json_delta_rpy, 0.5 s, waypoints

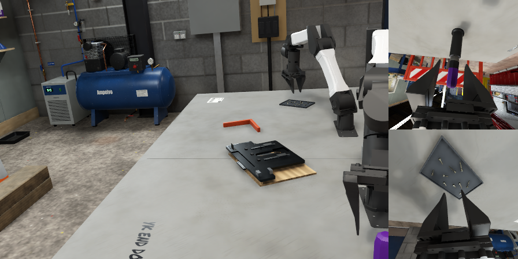R 238 -683 69, 4 -12 -99, 91 42 -1, 35. L 139 639 152, 13 63 -77, -98 21 1, 55. Camera 276 1222 540, 25 -91 -32, -97 -23 -10

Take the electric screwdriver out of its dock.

{"right": {"position": {"x": 0.1, "y": 0.3, "z": 0.0}, "rotation": {"roll": 0.1, "pitch": -0.1, "yaw": 0.4}}, "left": {"position": {"x": 1.8, "y": 18.9, "z": -6.0}, "rotation": {"roll": 4.8, "pitch": -1.2, "yaw": 0.4}}}
